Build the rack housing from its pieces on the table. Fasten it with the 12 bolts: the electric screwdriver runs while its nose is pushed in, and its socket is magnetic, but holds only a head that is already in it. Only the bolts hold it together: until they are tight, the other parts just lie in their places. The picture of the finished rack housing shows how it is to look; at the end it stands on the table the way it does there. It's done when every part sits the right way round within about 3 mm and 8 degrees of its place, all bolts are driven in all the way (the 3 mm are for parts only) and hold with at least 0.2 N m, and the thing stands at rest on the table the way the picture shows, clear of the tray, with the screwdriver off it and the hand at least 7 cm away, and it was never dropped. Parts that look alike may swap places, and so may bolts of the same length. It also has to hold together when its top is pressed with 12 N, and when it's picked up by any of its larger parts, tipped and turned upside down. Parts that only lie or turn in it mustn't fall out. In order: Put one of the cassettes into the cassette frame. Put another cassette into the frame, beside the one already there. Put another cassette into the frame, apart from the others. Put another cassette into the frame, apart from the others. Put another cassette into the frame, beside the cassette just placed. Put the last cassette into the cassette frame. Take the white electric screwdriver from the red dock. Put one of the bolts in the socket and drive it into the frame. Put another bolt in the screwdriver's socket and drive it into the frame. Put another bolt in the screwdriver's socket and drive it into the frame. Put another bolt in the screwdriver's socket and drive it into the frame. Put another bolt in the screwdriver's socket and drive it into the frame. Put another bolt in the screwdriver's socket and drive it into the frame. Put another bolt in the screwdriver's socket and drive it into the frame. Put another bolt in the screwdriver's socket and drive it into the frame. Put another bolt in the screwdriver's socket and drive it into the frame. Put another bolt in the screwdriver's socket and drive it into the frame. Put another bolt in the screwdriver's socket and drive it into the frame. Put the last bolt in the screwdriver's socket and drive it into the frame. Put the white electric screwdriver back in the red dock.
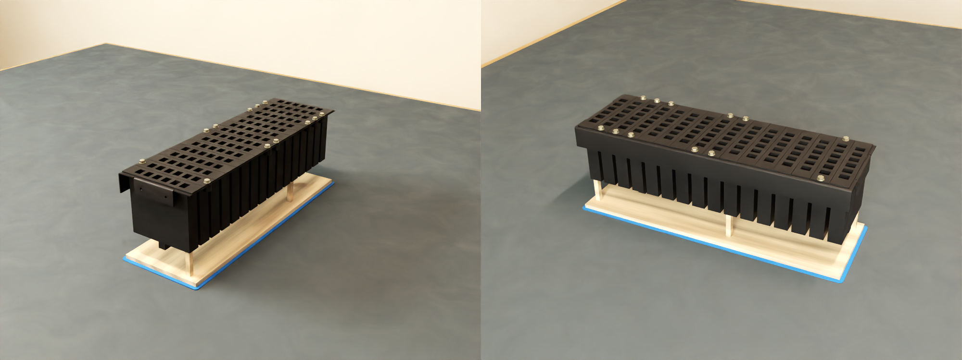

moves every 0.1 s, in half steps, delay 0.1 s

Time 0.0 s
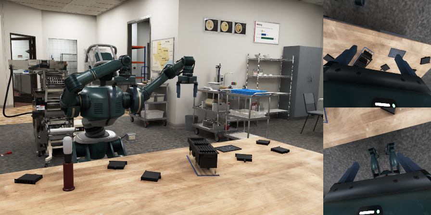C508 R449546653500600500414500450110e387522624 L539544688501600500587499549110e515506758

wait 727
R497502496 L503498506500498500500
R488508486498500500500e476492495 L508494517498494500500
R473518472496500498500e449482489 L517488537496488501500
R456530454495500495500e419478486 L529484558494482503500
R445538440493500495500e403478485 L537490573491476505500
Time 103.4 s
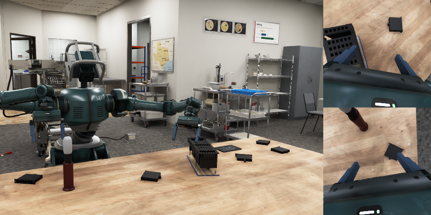C508 R378581556512597477414499450110e298542581 L531590601477580445408501540110e514562696

L421518459534552472500
L423522460532552470500
L425522458529550465500
L427526456523550463500
L429528457521552462500
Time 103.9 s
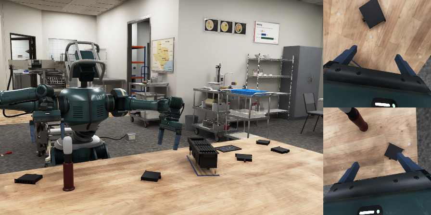C508 R378581556512597477414499450110e298542581 L507595588486598490443500582110e505556667

L431530453517550462500e443486424
Re500502500 L432530451511550459500
L433532453507548461500e443498442
Re500506500 L436536451505546462500
L440530452501544464500
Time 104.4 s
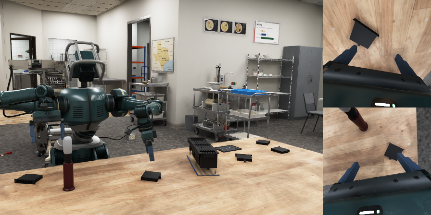C508 R378582556512597477414499450110e298543581 L488604575522597504488499599110e490554647

L443532456498540467500
L460532469497528475500
L476518481498518486500
L489506491499508494500
L496502498
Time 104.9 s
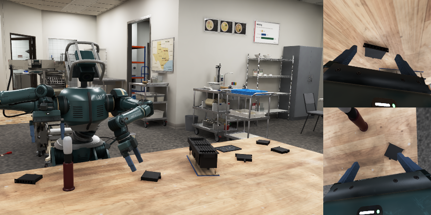C508 R378581556512597477414499450110e298542581 L475611565547588493519498598110e478555639

hold
L500500500
hold
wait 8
L502504500
L506508501
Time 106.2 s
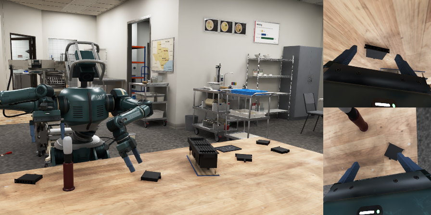C508 R378581556512597477414499450110e298542581 L475611564547588492519498598110e478555638

L512516500
L518526500498500500493
L522532501
L520530499
L515526496
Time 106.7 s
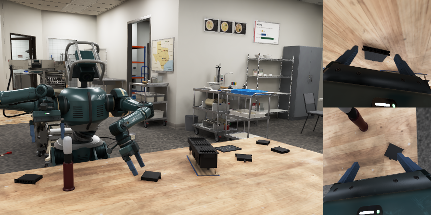C508 R378581556512597477414499450110e298542581 L478617564547588491519499598103e480558639

L508518497
L504510499
L504506499
L502504500
L500502500
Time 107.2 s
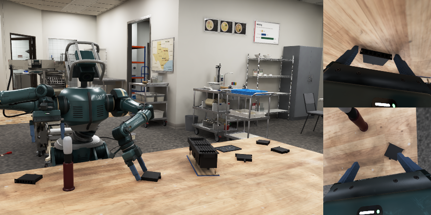C508 R378581556512597477414499450110e298542581 L481621564547588491519499598103e479561639

L500502500500500500477
hold
L500500500
hold
hold
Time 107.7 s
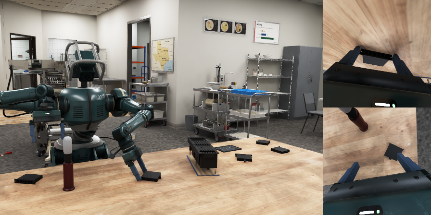C508 R378581556512597477414499450110e298542581 L481622564547588491519499598093e479561639

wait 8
L500496500
L500488500
L502474502500498500500
L509456505502492502500
L521440513503484508500
L535428523502472516500
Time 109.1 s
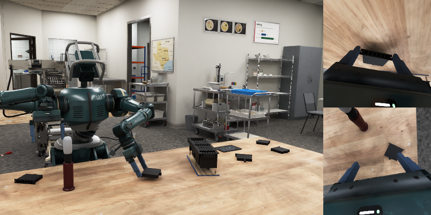C508 R378581556512597477414499450110e298542581 L482616564547588493517499599093e480558640

L547424530501462520500
L550428533503458525500
L554432533501456526500e516466516
Re500500500 L560434534499452526500
L562432534496450528500
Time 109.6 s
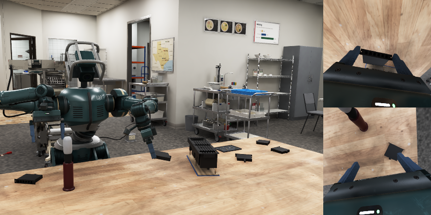C508 R378581556513597477414499450110e298543581 L494597572527596507483498598093e485550644

L564434535494448529500
L566440535492448531500
L568440533488446531500
L570444533484444528500
L576450534480442528500
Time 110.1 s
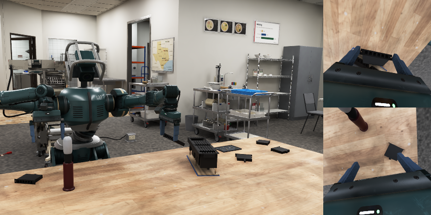C508 R378581556512597477414499450110e298542581 L510581581498600507443493582093e489542648

L580454535478442527500
L580458533477442525500
L581464529473440523500
L591470532467438520500
L595478532464438515500
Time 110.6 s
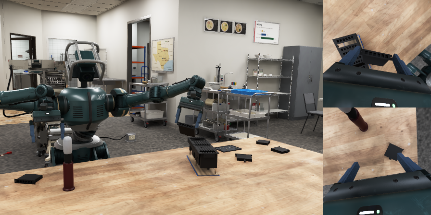C508 R378581556513597477414499450110e298542581 L534567592475593474408485536093e496537658

L595488532464438513500
L587500529466446510500e547546601
Re500500500 L569518525471458506500
L546532518479470503500e520540567
Re502504500 L523538509490484501500
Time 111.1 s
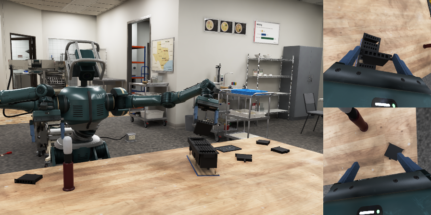C508 R378581556513597477414499450110e298542581 L557566601489576436403478491093e512549685

L508524503e504516517
Re498494500 L502516500500500500500
L502514498e500508498
L500502500
hold
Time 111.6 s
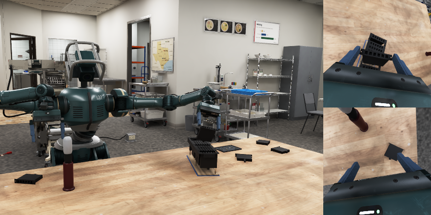C508 R379581556513597477414499450110e298542581 L561572601494573432404477485093e513553691

L500500500
hold
hold
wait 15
L498502502
L498506502
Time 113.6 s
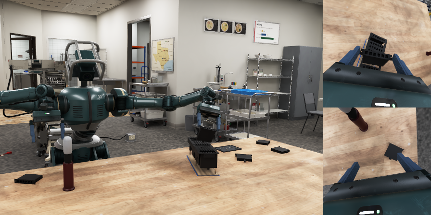C508 R378581556512597477414499450110e298542581 L560573602493573432404477485093e513554691

L498508502
L496508501
L498508504
L498508504
L498508504
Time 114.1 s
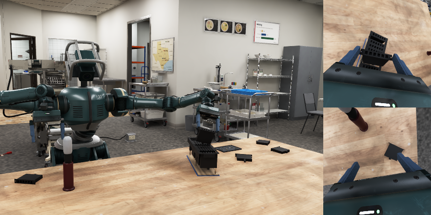C508 R378581556512597477414499450110e298542581 L560575602494573432404477485093e513555693

L498506504
L498506502
L498504500
L500504500
hold
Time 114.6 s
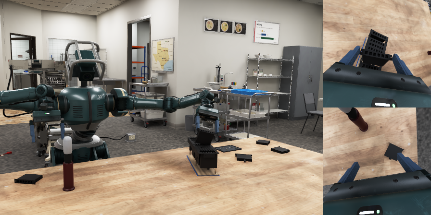C508 R378581556512597477414499450110e298542581 L559577603493573432404477485093e514556694

L500502498
L501500496498500500500
L500500500494502499500
L499498506490502499500
L499500508488502498500
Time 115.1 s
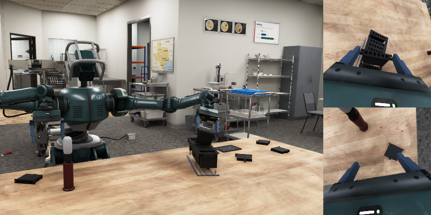C508 R378581556513597477414499450110e298542581 L559578603493571430404477486093e514557695

L499500508488502496500
L499500508488502496500
L497500508488500496500
L497502508489500494500
L497502508491502493500
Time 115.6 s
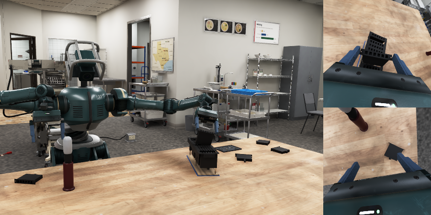C508 R378581556513597477414499450110e298542581 L559578605495563422403479489093e514560703

L497504506491502491500
L495504505491502491500
L493506505493502489500
L493506505493500489500
L495504505495500489500
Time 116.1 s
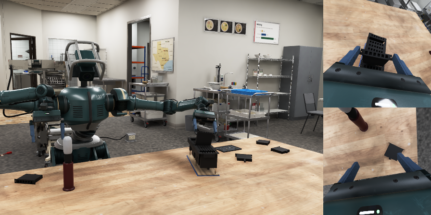C508 R378581556513597477414499450110e298542581 L557579607499557418401488492093e514562710

L496506503497500492500
L496506503497500492500
L496508503497500492500
L496508503497500494500
L496510503497500494500
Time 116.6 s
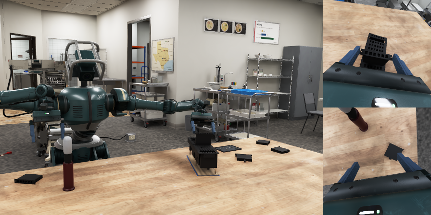C508 R378581556513597477414499450110e298542581 L556581607504554416400495492093e513563716

L496508503497500494500
L496508503497500496500
L498504502
hold
hold
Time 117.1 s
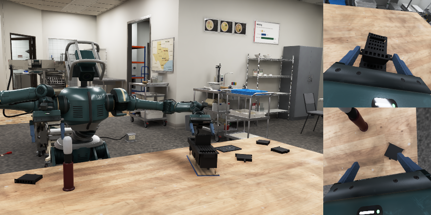C508 R378581556512597477414499450110e298542581 L555583608506551414400499492093e512563719

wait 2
L500502500
L500506502500500498500
L500516502498500498500
L500530502
L498538502498500500500
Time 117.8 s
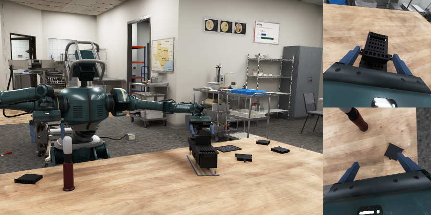C508 R378581556513597477414499450110e298542581 L555585608507551414400500492093e512564719

L500538502
L500534502
L500526502
L500516502
L500508502
